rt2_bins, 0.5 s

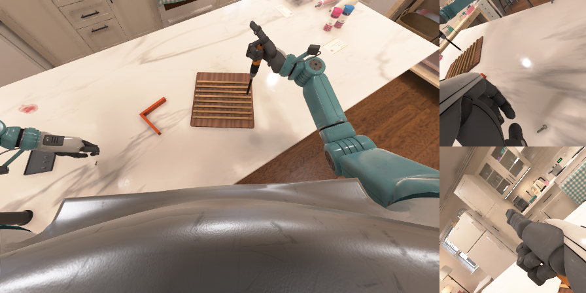R 560 -101 238, -26 96 8, 96 26 5, 0, tips 65 95 79, 22 38 60, 5 36 56. L 339 454 38, 0 0 -100, -16 99 0, 2, tips 17 -34 106, 18 -60 108, 6 -43 74. Base. Head -4 68. Camera 136 -4 549, 37 -3 -93, -7 -100 0

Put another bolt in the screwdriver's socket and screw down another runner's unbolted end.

0 129 124 124 128 128 128 255 128 128 128 128 128 128 128 128 128 128 128 128 128 128 128 250 128 128 128 128 128 128 128 128 128 128 128 128 128 128
